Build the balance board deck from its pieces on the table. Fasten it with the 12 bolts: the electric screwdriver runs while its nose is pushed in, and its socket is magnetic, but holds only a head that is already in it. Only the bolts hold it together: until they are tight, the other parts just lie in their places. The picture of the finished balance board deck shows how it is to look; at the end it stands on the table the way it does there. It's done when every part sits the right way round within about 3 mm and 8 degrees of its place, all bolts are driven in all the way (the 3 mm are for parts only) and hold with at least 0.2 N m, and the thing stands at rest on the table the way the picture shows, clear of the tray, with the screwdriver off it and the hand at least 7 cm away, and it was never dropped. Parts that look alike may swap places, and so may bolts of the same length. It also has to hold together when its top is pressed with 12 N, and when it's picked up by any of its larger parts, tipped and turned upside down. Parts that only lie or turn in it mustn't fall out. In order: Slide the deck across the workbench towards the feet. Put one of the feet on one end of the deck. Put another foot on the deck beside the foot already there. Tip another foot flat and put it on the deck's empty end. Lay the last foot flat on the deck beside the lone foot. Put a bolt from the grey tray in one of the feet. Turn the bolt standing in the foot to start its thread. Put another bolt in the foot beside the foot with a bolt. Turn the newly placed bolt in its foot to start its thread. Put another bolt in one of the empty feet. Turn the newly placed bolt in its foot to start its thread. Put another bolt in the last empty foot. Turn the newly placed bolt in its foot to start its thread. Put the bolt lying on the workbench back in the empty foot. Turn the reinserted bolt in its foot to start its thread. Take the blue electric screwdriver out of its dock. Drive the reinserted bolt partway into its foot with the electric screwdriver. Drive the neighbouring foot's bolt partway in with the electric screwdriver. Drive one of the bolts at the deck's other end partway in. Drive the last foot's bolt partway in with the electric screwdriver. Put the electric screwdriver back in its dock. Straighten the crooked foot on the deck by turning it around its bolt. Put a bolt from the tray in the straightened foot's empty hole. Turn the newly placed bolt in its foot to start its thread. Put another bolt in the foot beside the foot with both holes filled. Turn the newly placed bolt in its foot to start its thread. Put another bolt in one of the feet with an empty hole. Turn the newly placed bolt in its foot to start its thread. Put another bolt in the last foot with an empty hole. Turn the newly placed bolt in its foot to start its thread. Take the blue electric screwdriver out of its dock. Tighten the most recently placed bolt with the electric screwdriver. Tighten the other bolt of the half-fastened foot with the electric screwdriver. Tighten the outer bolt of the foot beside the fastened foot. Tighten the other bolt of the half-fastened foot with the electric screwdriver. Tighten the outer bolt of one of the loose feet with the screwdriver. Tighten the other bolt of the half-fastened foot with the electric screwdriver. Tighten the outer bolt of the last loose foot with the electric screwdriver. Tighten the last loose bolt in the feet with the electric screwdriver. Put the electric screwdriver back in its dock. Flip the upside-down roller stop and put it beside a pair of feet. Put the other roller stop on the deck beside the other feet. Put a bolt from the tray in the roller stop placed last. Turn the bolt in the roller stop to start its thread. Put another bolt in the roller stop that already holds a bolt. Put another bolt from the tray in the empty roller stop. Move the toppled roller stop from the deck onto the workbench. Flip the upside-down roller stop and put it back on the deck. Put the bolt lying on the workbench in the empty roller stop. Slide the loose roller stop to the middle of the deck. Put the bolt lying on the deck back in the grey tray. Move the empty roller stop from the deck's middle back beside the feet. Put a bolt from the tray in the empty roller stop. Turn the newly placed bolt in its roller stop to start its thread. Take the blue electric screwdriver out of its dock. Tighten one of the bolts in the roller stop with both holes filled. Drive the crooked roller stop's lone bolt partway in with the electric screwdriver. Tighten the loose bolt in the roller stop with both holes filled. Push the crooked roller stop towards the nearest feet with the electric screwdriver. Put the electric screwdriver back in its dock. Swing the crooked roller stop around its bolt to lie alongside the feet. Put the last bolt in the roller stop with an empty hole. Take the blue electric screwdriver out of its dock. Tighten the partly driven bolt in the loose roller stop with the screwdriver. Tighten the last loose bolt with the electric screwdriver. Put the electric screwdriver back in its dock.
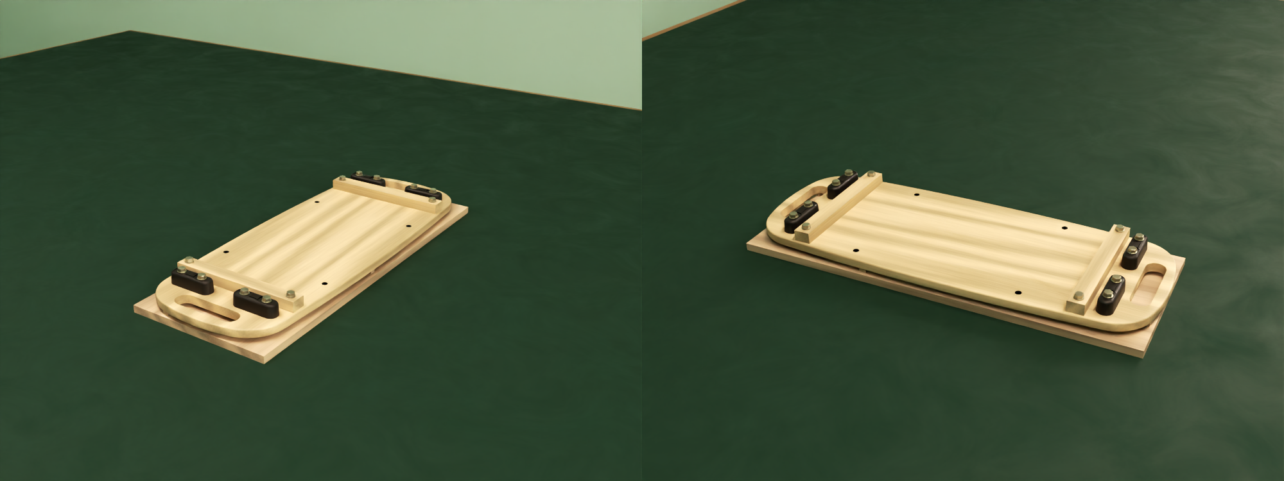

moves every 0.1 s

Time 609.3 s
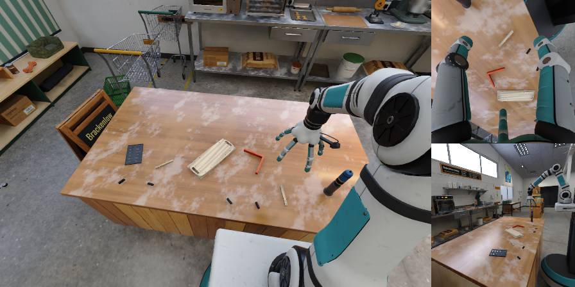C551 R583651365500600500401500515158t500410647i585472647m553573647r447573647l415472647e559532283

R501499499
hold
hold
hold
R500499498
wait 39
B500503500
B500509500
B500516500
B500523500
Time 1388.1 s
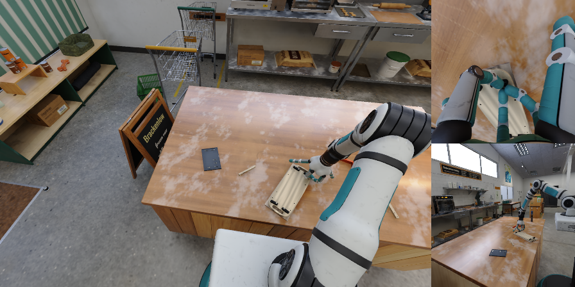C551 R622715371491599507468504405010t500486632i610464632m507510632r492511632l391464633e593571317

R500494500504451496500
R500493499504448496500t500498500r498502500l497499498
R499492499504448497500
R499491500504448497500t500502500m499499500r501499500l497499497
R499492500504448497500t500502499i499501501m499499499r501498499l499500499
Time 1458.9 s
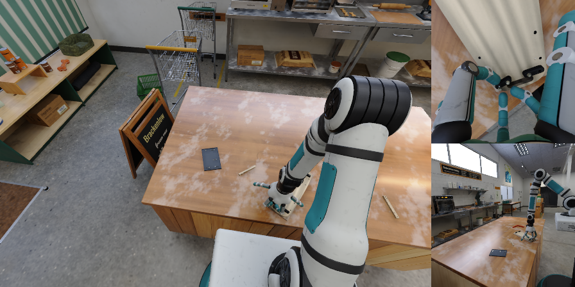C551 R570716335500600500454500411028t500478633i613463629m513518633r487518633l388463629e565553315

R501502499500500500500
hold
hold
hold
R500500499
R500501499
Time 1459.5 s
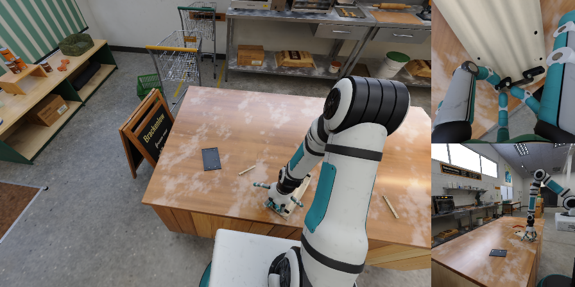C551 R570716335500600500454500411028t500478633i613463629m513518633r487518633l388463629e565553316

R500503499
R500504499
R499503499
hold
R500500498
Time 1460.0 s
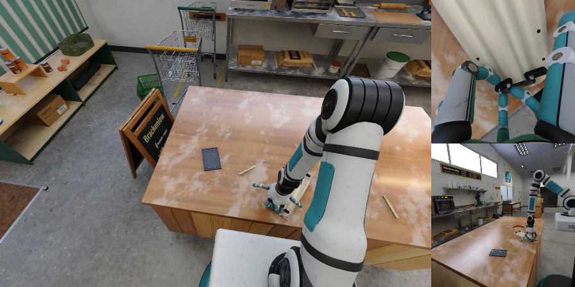C551 R569718335500600500454500411028t500478633i613463629m513518633r487518633l388463629e565555317

hold
R501500499t500504500m498497500r502497500
Rt500505500m497496500r503496500
Rt500505500m497496500r503496500
Rt500505500m497496500r503496500
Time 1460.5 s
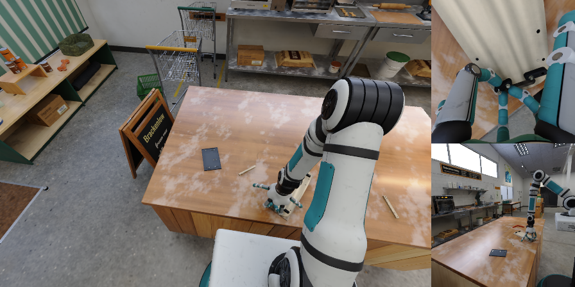C551 R569718335500600500454500411020t500483633i613463629m510515633r489515633l388463629e565555317

Rt500505500m497496500r503496500
Rt500505500m497496500r503496500
Rt500504500m497495500r503495500
Rt500502499i499500501m499498499r501499499l500500501
Rt500502498i497501503m499498498r501498498l502501502
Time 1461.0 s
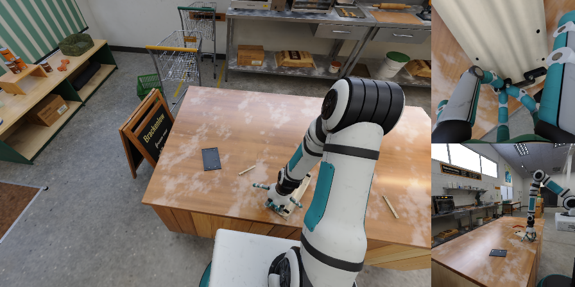C551 R569718335500600500454500411009t500488634i613463629m507511634r492511634l387463629e565555317

Rt500503497i496501504l504502504
Ri496501504l506502505
Rl505502504
Rt500502498i497501502l505502504
Rl504501503
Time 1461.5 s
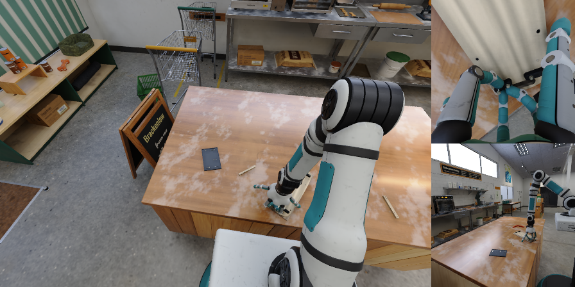C551 R569718335500600500454500411010t500488633i607465634m507511633r492511633l394465634e565555317

Rl503501503
Rl503501502
hold
hold
R501499499500504500500t500502499
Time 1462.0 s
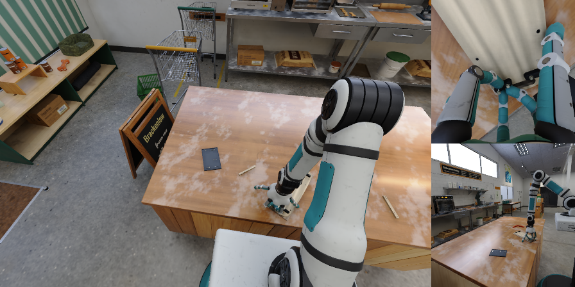C551 R569718335500600500454500411010t500488633i602466638m507511633r492511633l398467637e565555317

R501499500500511500500
R501499500501515500500
R501499500501516500500
R501499500500512500500
hold
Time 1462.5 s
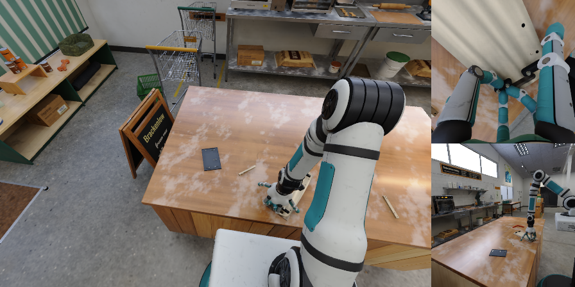C551 R570718336500600500434501425010t500488633i602466638m507511633r492511633l398467637e565555317

hold
hold
hold
hold
Rt500501499i502499498m500499499r500499499
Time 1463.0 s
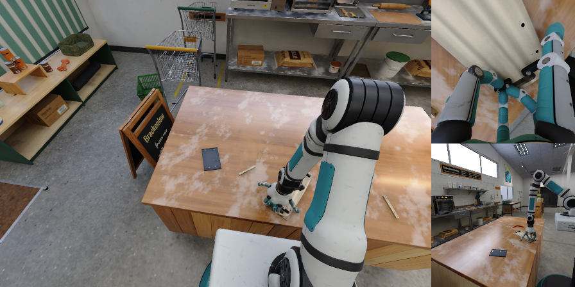C551 R570718335500600500434500425010t500488633i602466638m507511633r492511633l398467637e565555317

Rt500500499i501500500m500500501r500500501
Rt500499500m500501500r500501500
Rt500498500m501501500r499501500
R501500499500501501500t500497501m501502500r499502500
Rt500495500i505498496m503504500r497504500l495498496
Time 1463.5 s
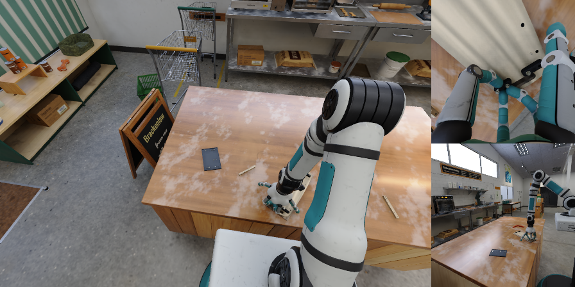C551 R570718335500600500434500425012t500486633i603467638m508512633r492512633l398467637e566555317

R501499499500500500500t500492500i507498494m505506500r495506500l493498495
R500499499i508497493l493498495
Rl495498496
Ri504499496l496499496
R501496499l497499497
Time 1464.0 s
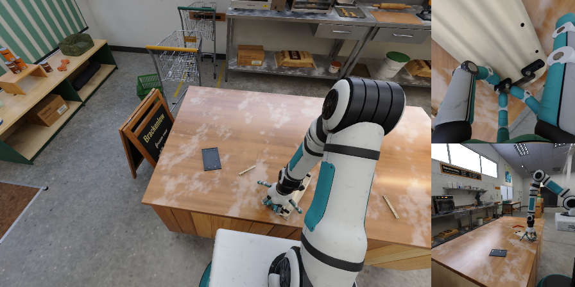C551 R570718335500600500434500425027t500478633i611464631m512518633r487518633l390464631e565555317

R501489499
R500483500
R499479501
R498482503500510500500t500504500m498497500r502497500l499500500
R497488505500526500500t500505500i501500500m497496500r503496500
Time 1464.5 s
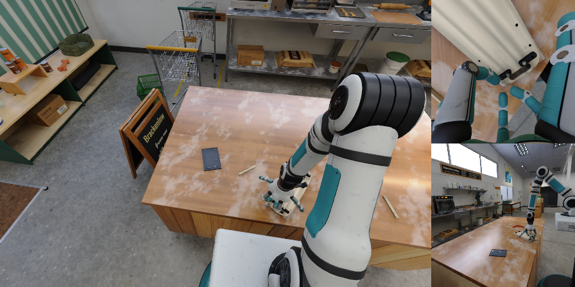C551 R569709337500600500426500433025t500480633i612464629m512517633r488517633l387463629e563549311

R496494506500538500500t500501500m500499500r501499500
R496497506500544500500t500505497i498500502m497495497r503495497l502501502
R496499506500541500500t500511493i494502505m494491493r506491493l504501504
R496498506500533500500t500515489i494502505m491488490r509488490l507502506
R496497505500524500500t500511492i494502505
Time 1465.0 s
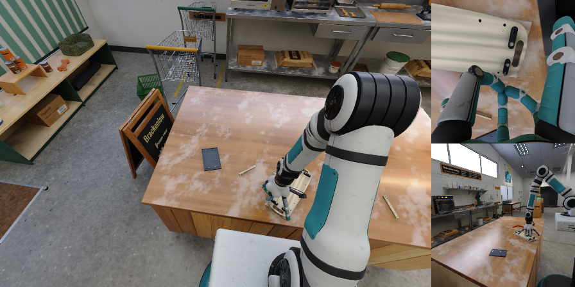C551 R567708340500600500400500496001t500493625i608465633m506506627r494507627l392465633e561548310

R497498503501515500500t500492506i504498496m503505505r498505505l497499497
R499499501501508500500
R500499500i506498495m503507506
Rr498503502
hold
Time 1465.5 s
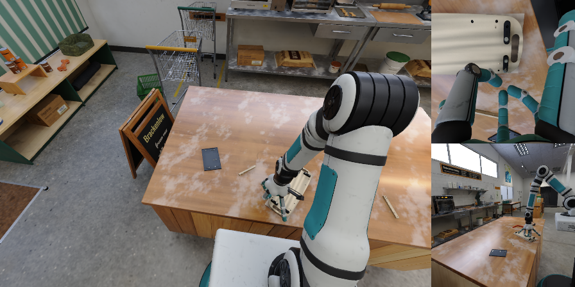C551 R566708341500600501400500507016t500483632i613463629m509513633r491513633l388464629e560548310

hold
hold
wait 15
R501499499500498500500t500501500
R501501498499484500500
R502503496498467499500
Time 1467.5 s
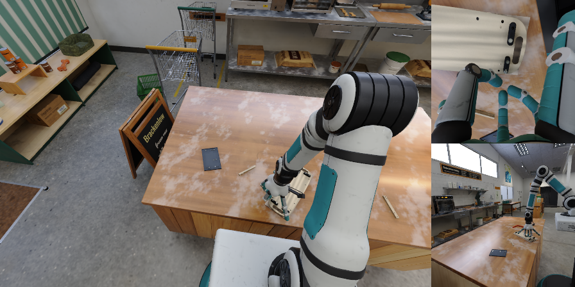C551 R566708341501600500400501490016t500484632i613463629m509513633r490513633l387464629e560548311

R503504495497457498500
R504503495497456498500
R503503495496456499500
R503504495496456499500
R503504495496458499500
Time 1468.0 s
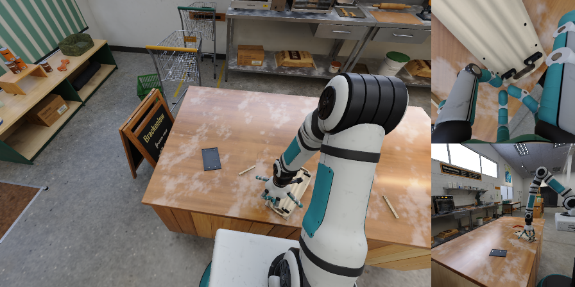C551 R568711338506600495440500420016t500484632i613463629m509513633r490513633l387464629e560550313

R503504495496461500500
R502505496497472500500
R501507498498486500500
R500505499499495500500
hold
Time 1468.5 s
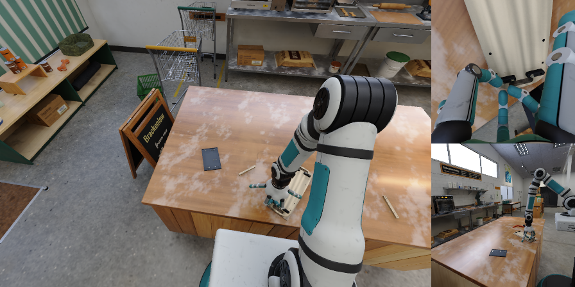C551 R568714337508599493472496404016t500484632i613463629m509513633r490513633l387464629e560553316

hold
R501499499
hold
R501500499
R501501499
R500503500
R500504500
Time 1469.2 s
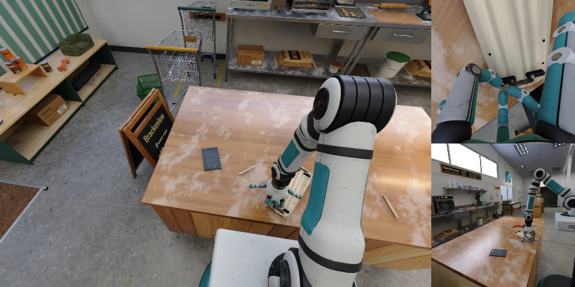C551 R568714337508599493471496404016t500484632i613463629m509513633r490513633l387464629e560553316

R500504499
hold
hold
R501499499
Rt500503500m498497500r502497500
Rt500505500m497496500r503496500
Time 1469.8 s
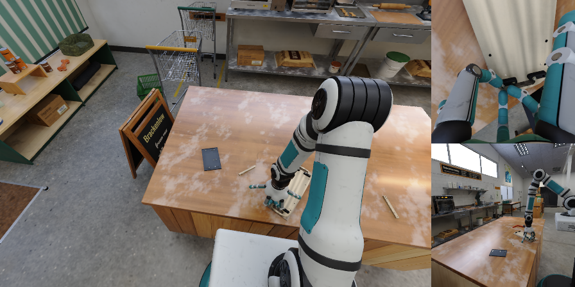C551 R568716337508599493471496404015t500485632i613463629m509513633r491513633l387464629e560554317

Rm497496500r503496500
Rt500505501m497496500r503496500
Rt500505501m497496500r503496500
Rt500503500m496496499r504496499
Rt500501499m499499499r501499499
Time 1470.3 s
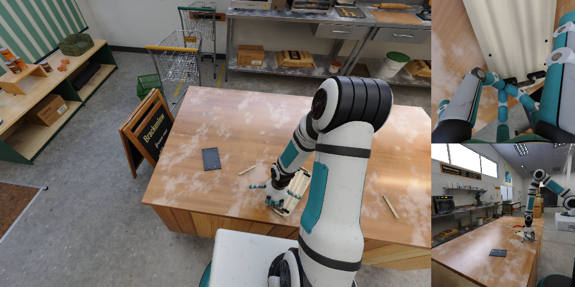C551 R568716337508599493471496404003t500491634i613463629m506507634r494508634l387464629e560554317

Rt500502497i498501502m498499497r502498497l502501502
Rt500502498i497501503l504501504
Rm498499498l505501504
Ri497501502m499499500
Rr501499500l502500501
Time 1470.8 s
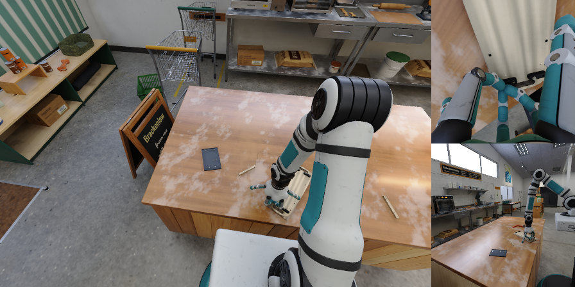C551 R568716337508599493471496404001t500492632i609465633m505507632r494507632l393465634e560554317

Ri499500501l502501502
Ri497501502m500499500
Rm499499499r501499499
Ri497501502
Ri499500501l500500499
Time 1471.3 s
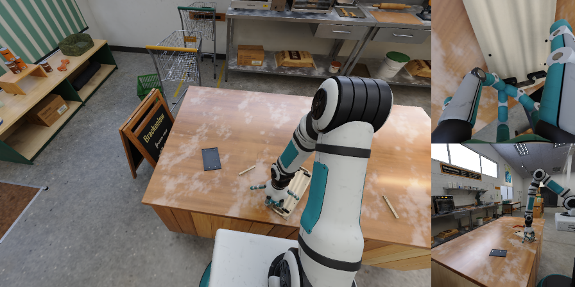C551 R568716337508599493471496404000t500492632i606466635m505507632r494507633l394466635e560554317

hold
R500499498501508499500l500500499
R500500498503527498500
R500500498504543497500l500500501
R501500499504550497500
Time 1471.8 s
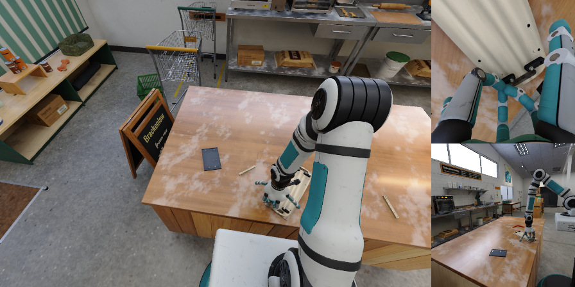C551 R568716337508599494432501427000t500493632i605465635m505506632r494507632l393465634e560554317

R501499499504551497500
R501499499504551496500
R501499499504551496500l499500499
R500500499504551497500l498499498
R500500499504551497500
